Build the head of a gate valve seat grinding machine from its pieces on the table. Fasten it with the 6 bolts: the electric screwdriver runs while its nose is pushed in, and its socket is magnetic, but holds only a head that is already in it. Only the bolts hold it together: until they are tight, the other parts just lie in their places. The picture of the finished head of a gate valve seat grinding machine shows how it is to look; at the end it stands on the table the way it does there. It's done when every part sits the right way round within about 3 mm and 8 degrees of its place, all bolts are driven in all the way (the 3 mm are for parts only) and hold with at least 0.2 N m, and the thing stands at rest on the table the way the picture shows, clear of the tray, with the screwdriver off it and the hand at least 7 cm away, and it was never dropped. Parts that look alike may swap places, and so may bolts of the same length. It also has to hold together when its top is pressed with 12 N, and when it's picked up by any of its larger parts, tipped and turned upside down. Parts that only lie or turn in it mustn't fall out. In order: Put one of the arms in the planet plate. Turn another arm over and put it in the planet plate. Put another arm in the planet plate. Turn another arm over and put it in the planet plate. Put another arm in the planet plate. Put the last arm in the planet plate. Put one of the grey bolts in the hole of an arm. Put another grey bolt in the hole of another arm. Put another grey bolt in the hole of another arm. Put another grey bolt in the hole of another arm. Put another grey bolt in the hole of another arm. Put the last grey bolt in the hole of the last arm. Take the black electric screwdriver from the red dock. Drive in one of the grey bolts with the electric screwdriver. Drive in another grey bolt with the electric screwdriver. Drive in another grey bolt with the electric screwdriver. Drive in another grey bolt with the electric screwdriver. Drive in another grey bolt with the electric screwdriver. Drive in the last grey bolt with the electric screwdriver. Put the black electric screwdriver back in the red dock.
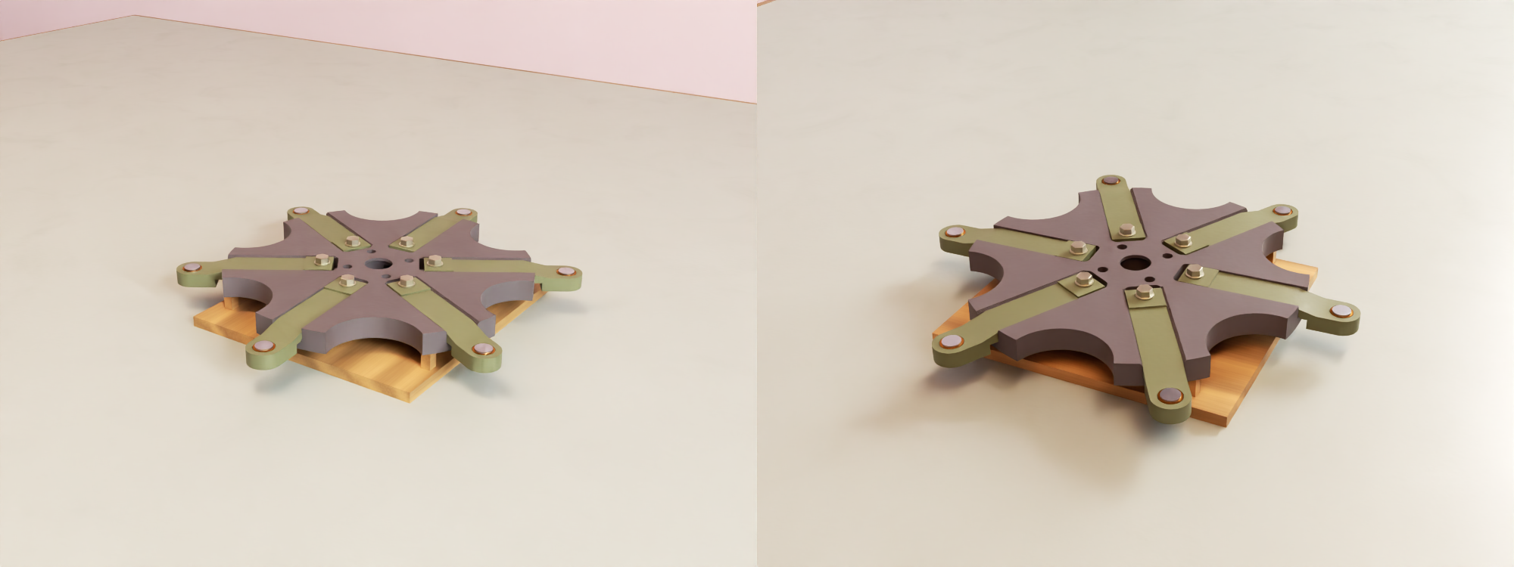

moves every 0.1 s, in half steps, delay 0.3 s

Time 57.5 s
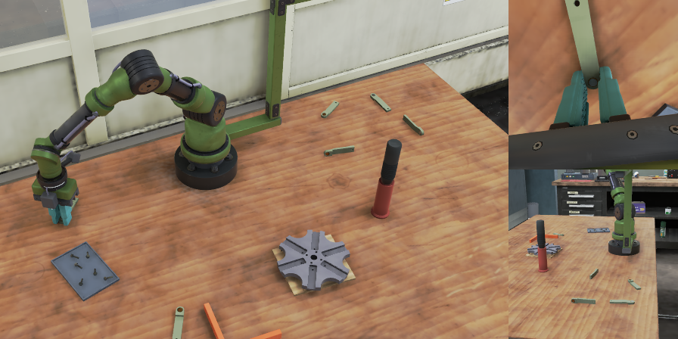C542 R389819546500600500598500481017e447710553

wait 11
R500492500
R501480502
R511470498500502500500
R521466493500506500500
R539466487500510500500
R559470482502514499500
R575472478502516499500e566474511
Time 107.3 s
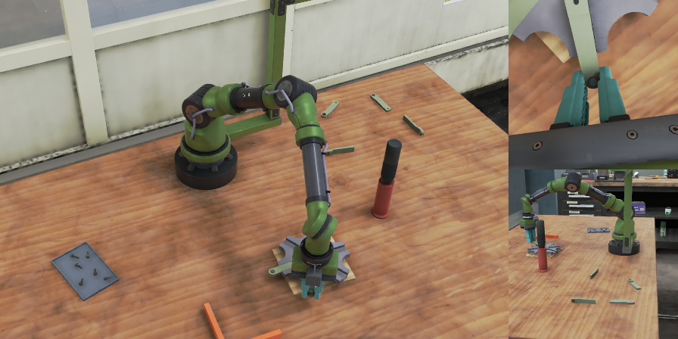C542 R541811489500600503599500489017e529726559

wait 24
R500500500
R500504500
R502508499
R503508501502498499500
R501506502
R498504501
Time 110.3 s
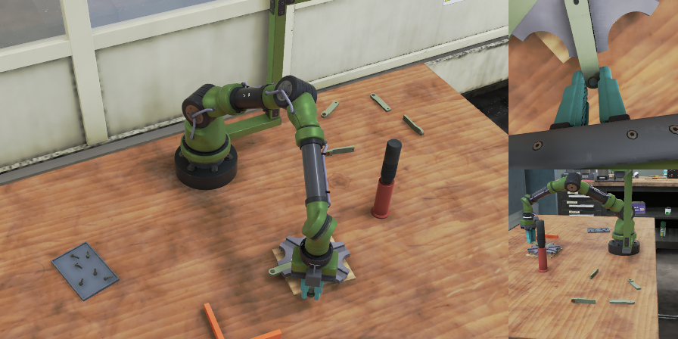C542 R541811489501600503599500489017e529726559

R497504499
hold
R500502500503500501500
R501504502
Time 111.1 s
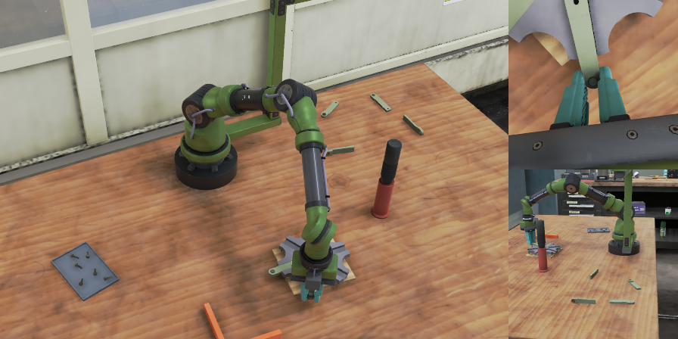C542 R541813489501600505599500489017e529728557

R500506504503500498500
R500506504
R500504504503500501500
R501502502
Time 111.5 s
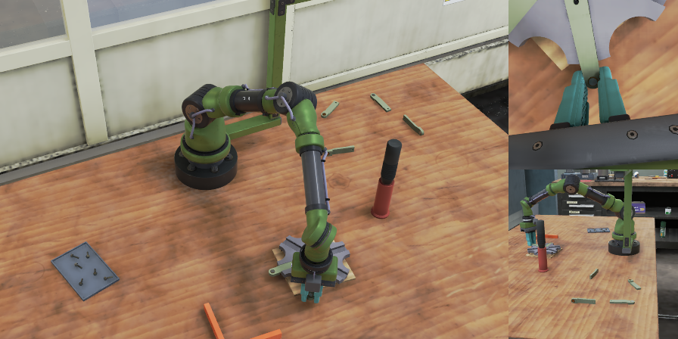C542 R541815490501600507599500489017e529728556

hold
hold
hold
hold
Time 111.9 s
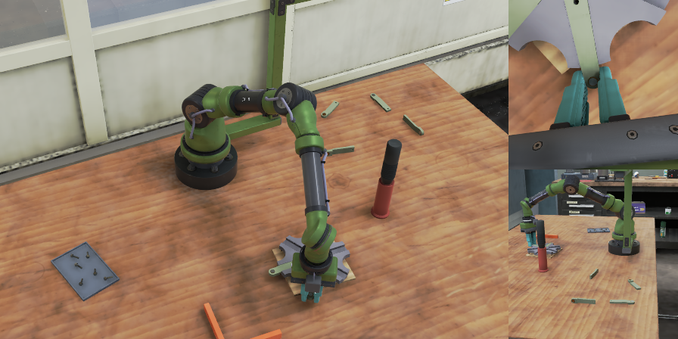C542 R541815490501600509599500489017e529729556

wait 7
R500502500500500500515
R500502500500500500512
hold
R500502500
hold
hold
hold
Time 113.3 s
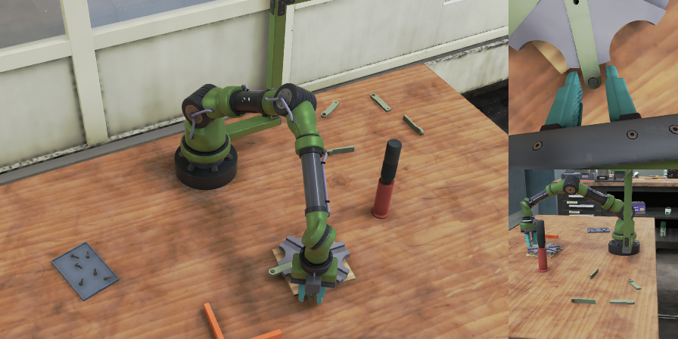C542 R541816490501600509599500489031e529729556

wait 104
R500498500
R500488500
R501476502
R501466509499496498500e500480516
R503462521499490498500
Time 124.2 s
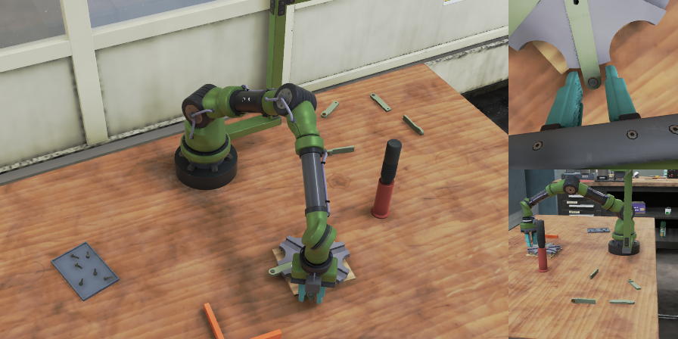C542 R541815490501600509599500489029e529729556

R508466542499482498500
R509472560499474498500
R510476577499466498500
R511476588499460498500
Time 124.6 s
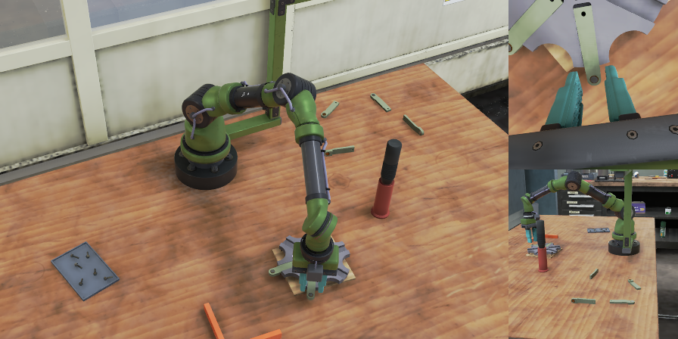C542 R542807495502600508600499497029e528722562

R513478594498458497500
R513482594498458497500
R513484594499458498500
R513488594499458498500
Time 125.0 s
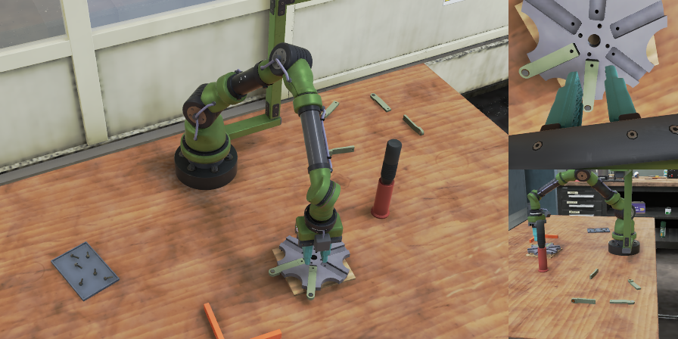C542 R544802513502600507597497525029e524710576

R514492596499460498500e453460547
R512494597497460499500e442460531
R512494597497460499500e437464518
R514494596499458498500e440470511
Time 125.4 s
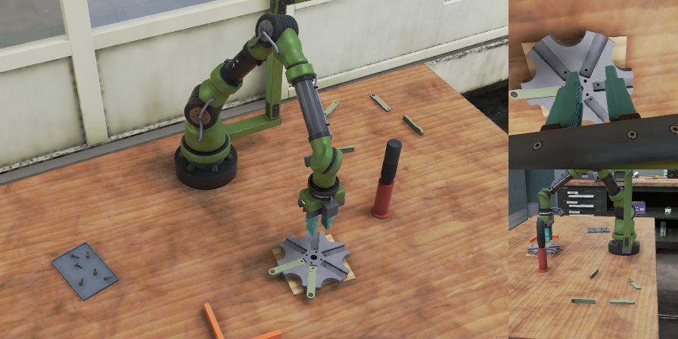C542 R547800534502600506585496553029e516700588

R514496596499458498500e450478510
R511498595499460498500
R511502595500460500500e470488512
R514504596500458500511
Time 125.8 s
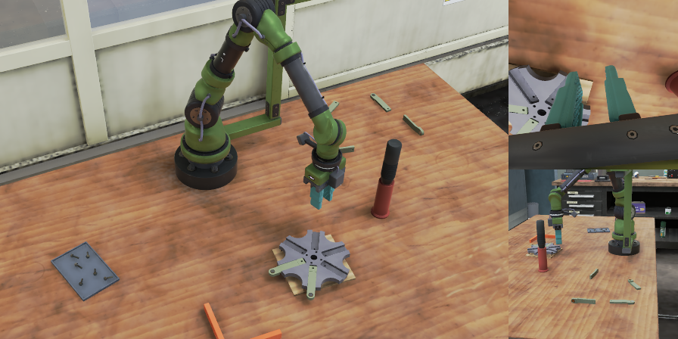C542 R550799555501600504564496577029e503693592

R514504593499458498500e484494509
R514506596499460498500
R513510594497460499500e500500507
R514510596497458499500
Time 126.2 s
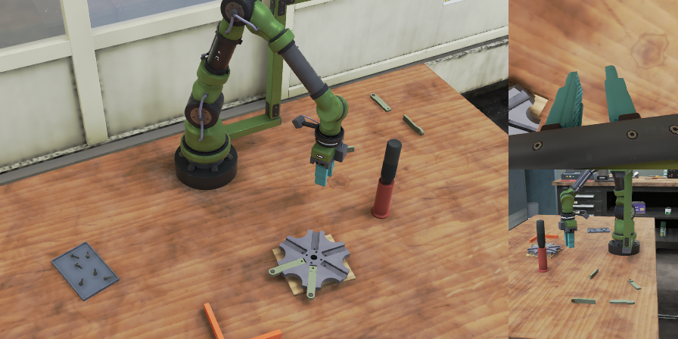C542 R553799576501600503537497593029e497691595

R513512594500458500500e514504504
R514516596500460500500
R511518588500464500500e527510503
R509516580500466500500
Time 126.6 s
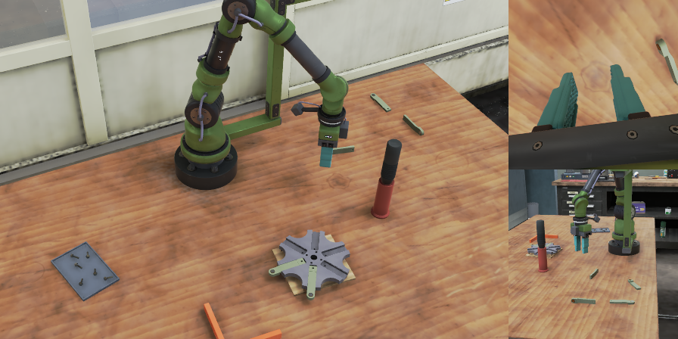C542 R556802596500600501507499600040e498691596

R510516561500472500500e528510496
R507516544500480500500
R505516520500490500500
R502516508
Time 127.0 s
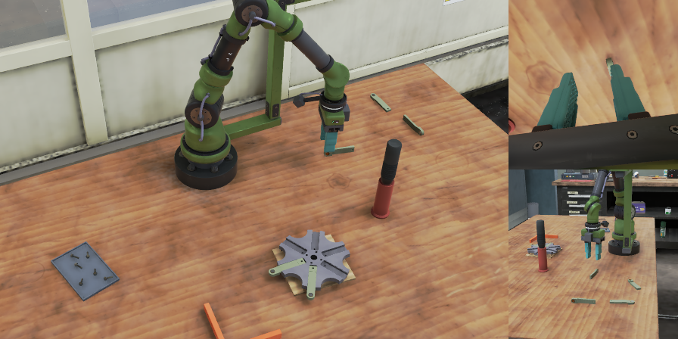C542 R558805613500600500481500598040e505693597

hold
hold
R500500500
hold
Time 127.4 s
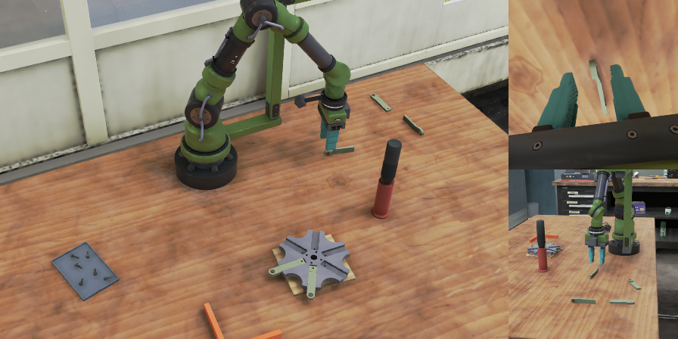C542 R558808616500600500477500597040e508695597

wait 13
R507504500
R518510499e520510491
R530516499
R538520499e539522487
R536522498
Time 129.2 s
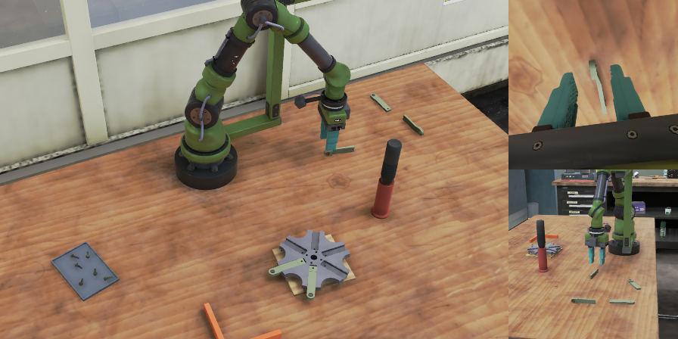C542 R560809616500600500477500597040e510696596

R526522497
R514520497
R507516496
R503510494
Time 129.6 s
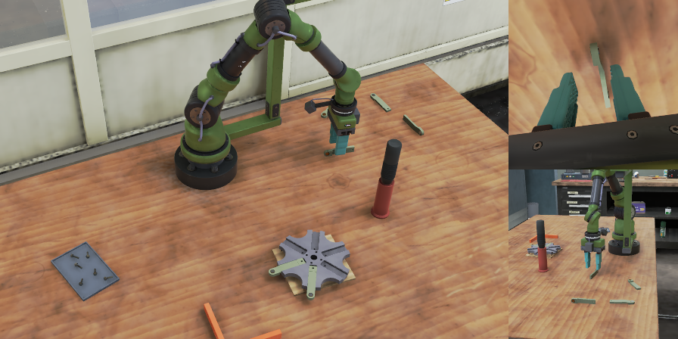C542 R567813616500600500477500597040e518700595

R502502492
R501498490
R501498490
R500498493
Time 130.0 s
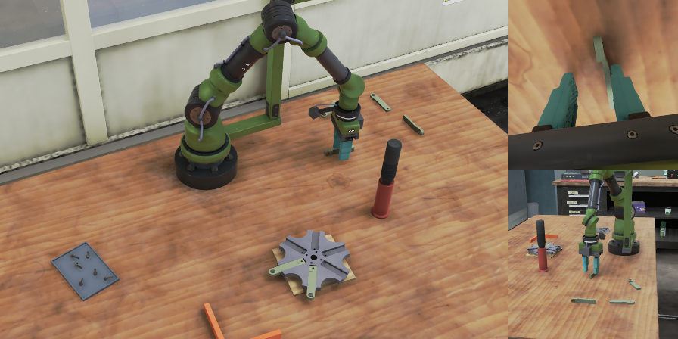C542 R568816615500600500477500597040e520702594

R500498493
R499498491
R498496492
R489492497499496498500
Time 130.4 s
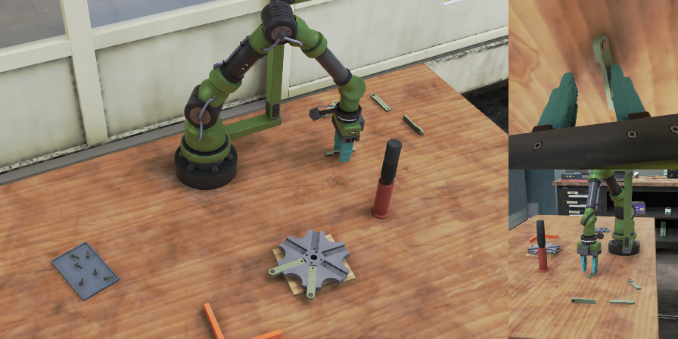C542 R569816613500600500477500597040e519701593

R478490501499494498500
R472488504500492500500
R471488505501492502500
R472488504500494500500
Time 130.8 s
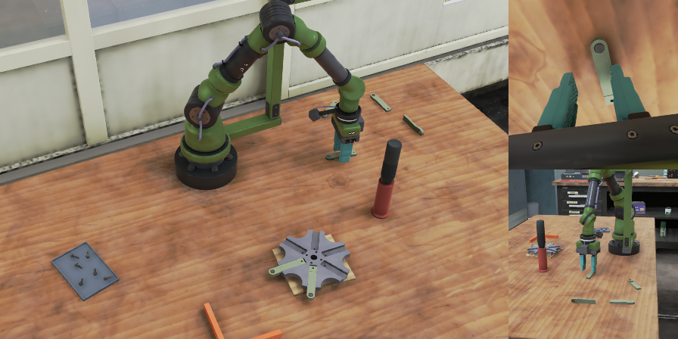C542 R566814612501600500475501597040e516700593

R476490502500494500500
R485494502
hold
hold
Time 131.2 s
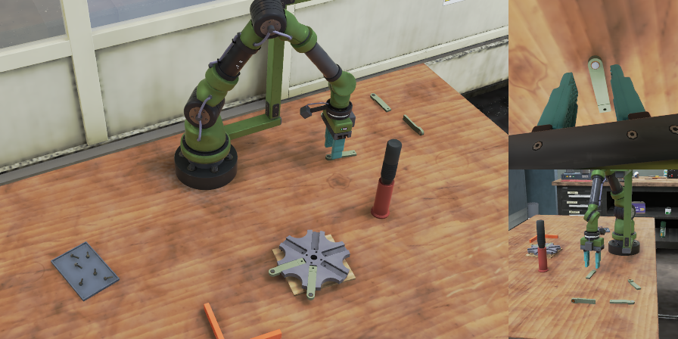C542 R561812613501600500471500596040e511697594

hold
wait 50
R500504500500500500489
R500514500
R498522501
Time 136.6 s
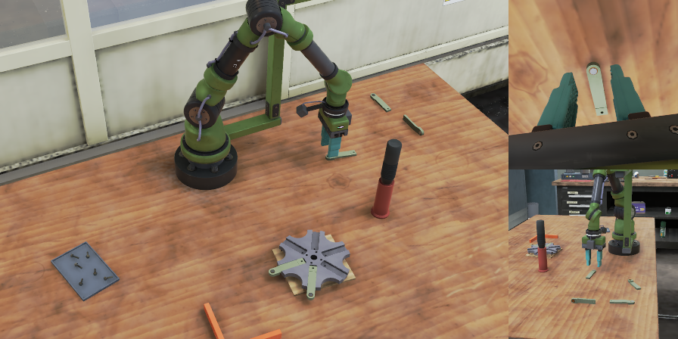C542 R560811613500600500469500595040e511696594

R498524501
R500524500
R502522499
R500516500
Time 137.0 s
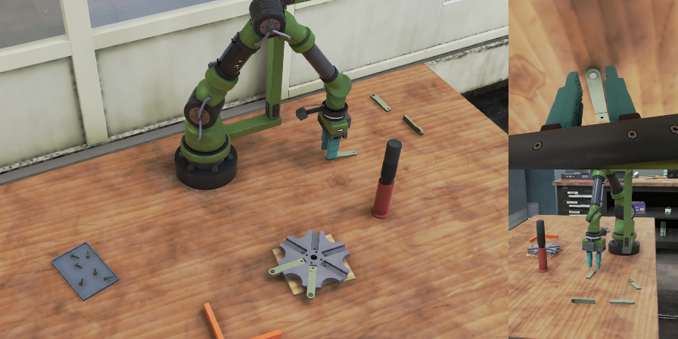C542 R559815613500600500469500595029e514698594

hold
R500502500
R500500500500502500471
hold
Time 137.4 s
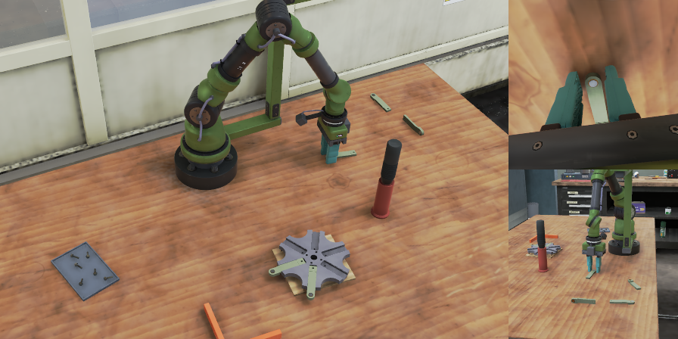C542 R560819613500600500469500595029e516700594

R500500500500500500500
hold
hold
hold
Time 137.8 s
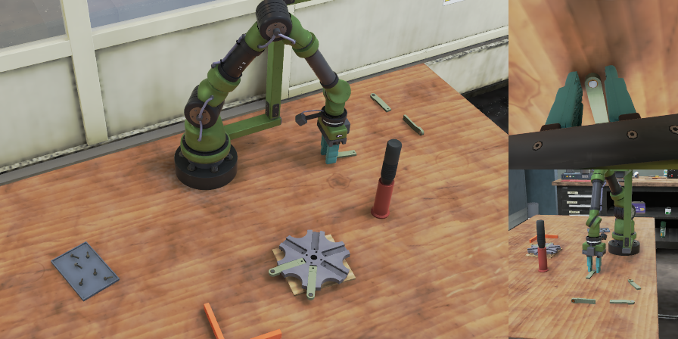C542 R560819613500600500470500595017e516700594

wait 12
R500498500
R500488500
R501474497
R496466489500504500500
R489464476500510500500
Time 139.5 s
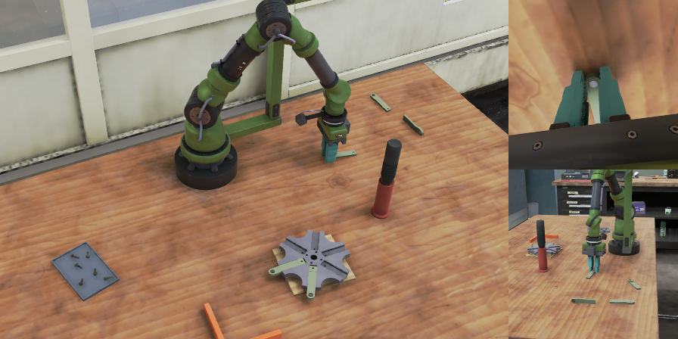C542 R559817613500600500470500595017e516699594

R481466458500516500500
R471466441500520500500
R465468428500526500500
R463472420500528500500
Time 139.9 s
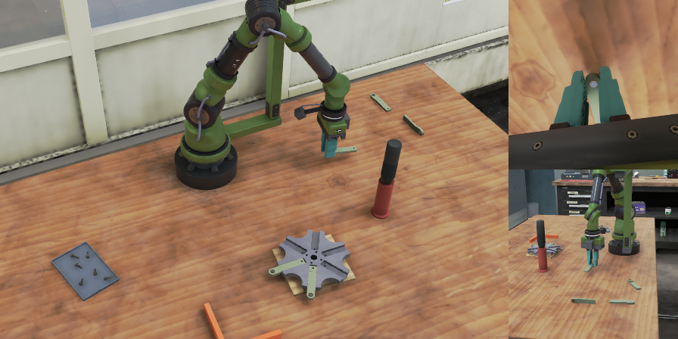C542 R557811608500600500476500597017e508695592

R460480414500530500500
R457486414498530501500
R459490413498530501500
R458492411500530500500
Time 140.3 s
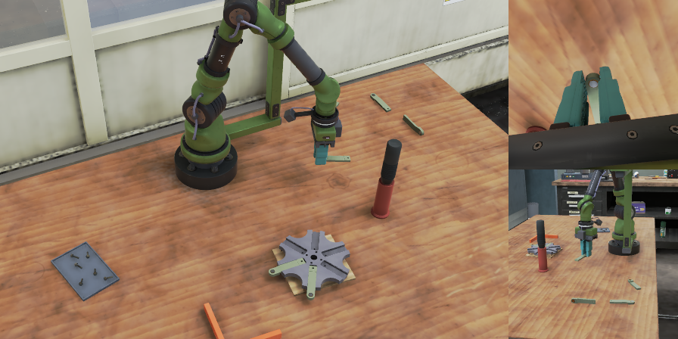C542 R548804588501600500500500600017e495691591

R456496412500530500500
R456500412498528501500
R457500414498528501500
R459498413500530500500
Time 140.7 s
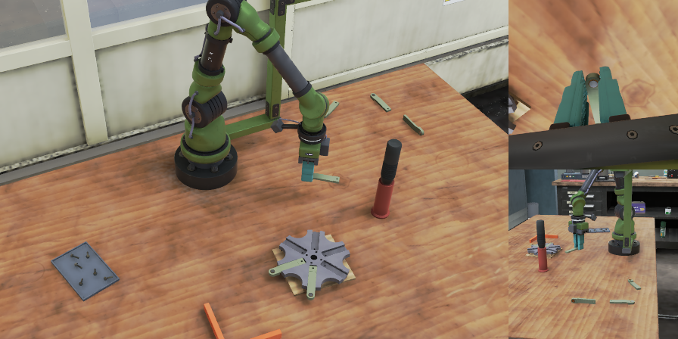C542 R540803572501600500519499598017e489689591

R459498413500530500500
R459500413498528501500
R460502419498526501500
R464500426498524501500
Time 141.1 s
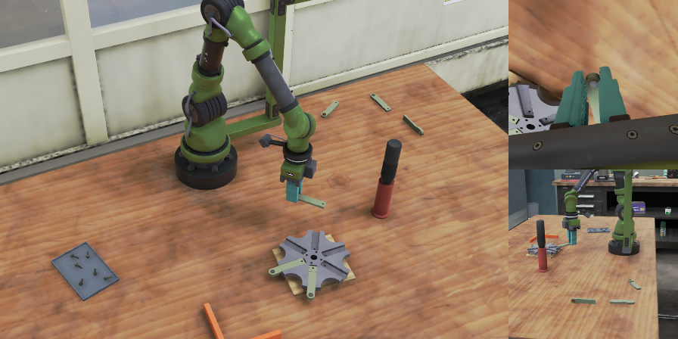C542 R531803553501600501540499592017e488690586

R473500441500520500500
R480502456500514500500
R488506475498508501500
R496508489
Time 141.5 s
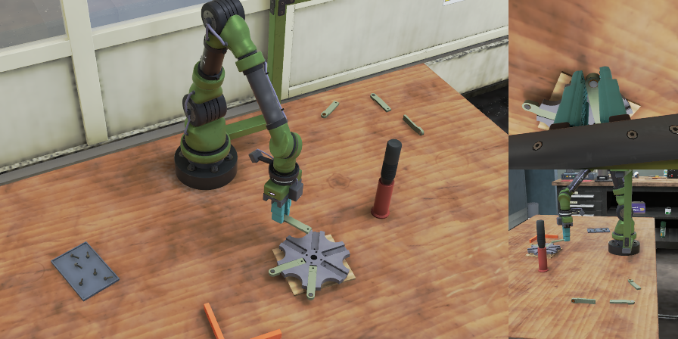C542 R523803537500600500556500583017e489691580

R501506497500502500500
hold
hold
hold
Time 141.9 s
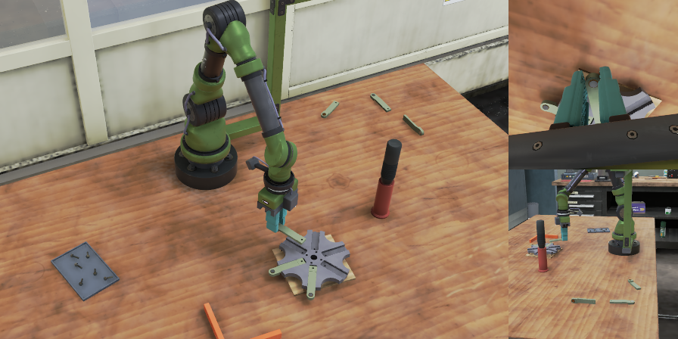C542 R522805534500600500559500581017e490692578

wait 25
R500502500
R500506500
R500508500499500498500
R500510500
R500510500
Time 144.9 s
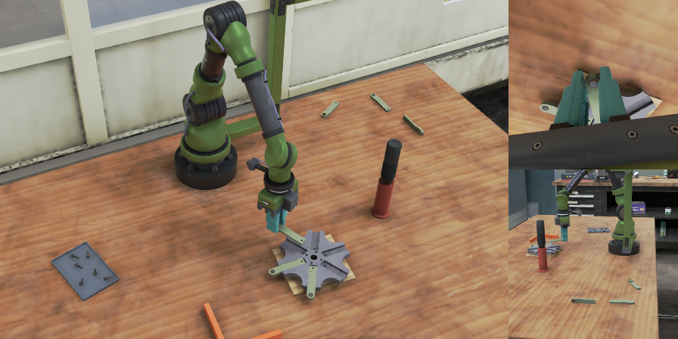C542 R522805534500600500559500580017e490692578

R500510500
R500510500
R500510500
R500510500
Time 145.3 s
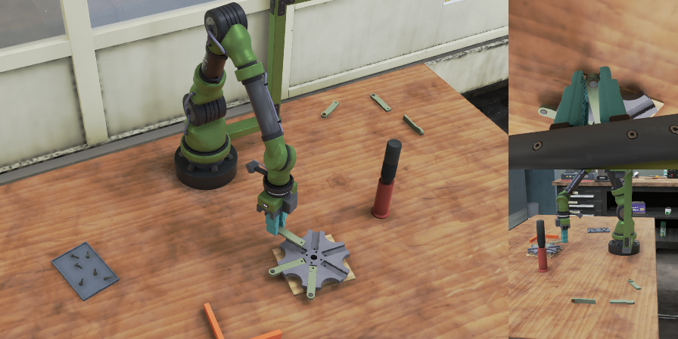C542 R522807534501600500560500580017e490693576

R500510500
R498510501
R498510501
R500510500
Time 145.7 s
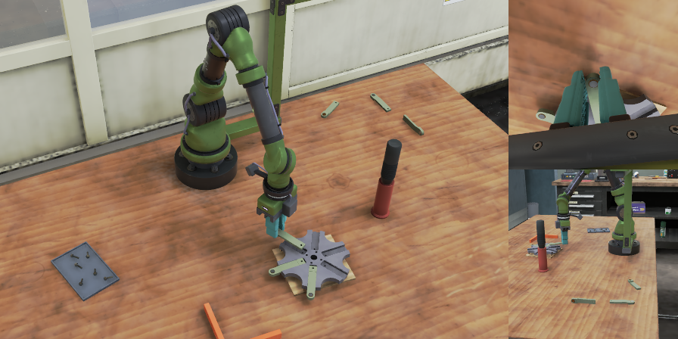C542 R522810534501600500560500580017e492693575

R500508500
R500506500
R501504502
hold
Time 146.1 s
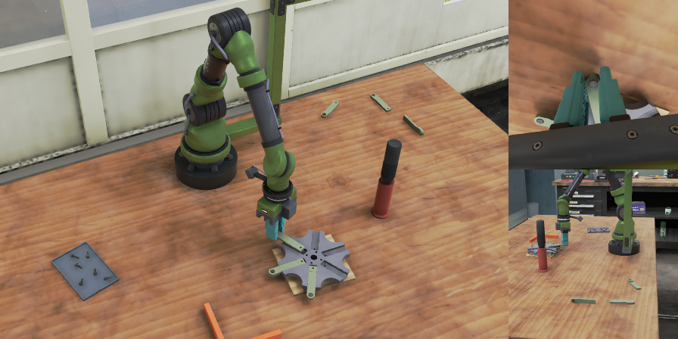C542 R521812534501600500559500580017e492694574

R501504502500500500500
R502504499499500498500
R501504497498500497500
R501504497
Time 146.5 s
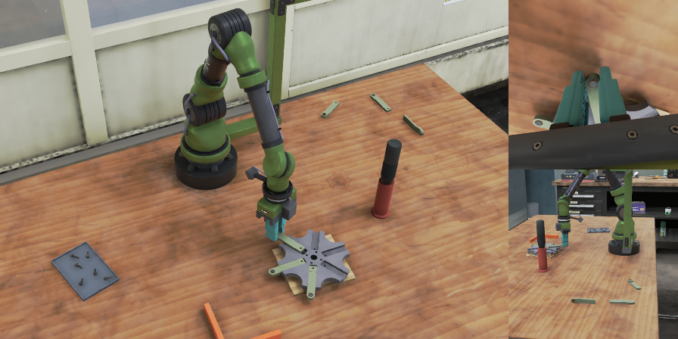C542 R522813534501600499559500580017e493694573

R501506497496500498500
R503506498496500498500
R503506498498500497500
R505506497498500497500
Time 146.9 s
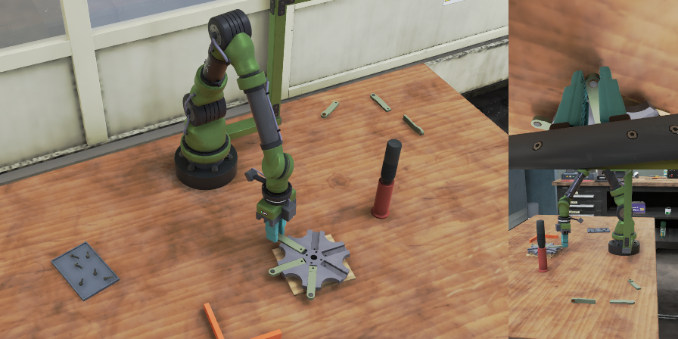C542 R522814534503600498559500581017e493694573

R503506498
R502504499
hold
hold
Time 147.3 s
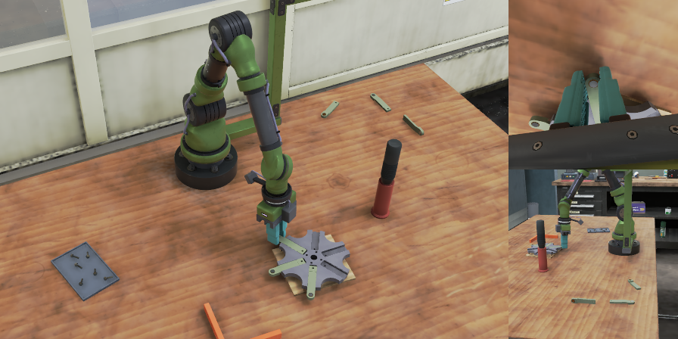C542 R523815533505600496559500581017e493695572

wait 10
R500502500500500500514
R500502500500500500512
hold
hold
hold
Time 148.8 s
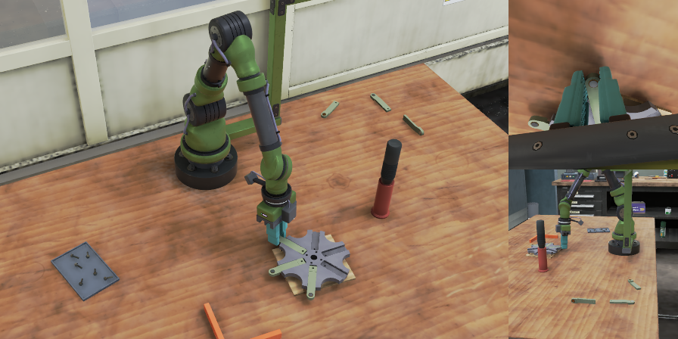C542 R523815533506600496559500581019e493695572

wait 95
R500492500
R500480500
R501468506500498500500
R504462516502494499500
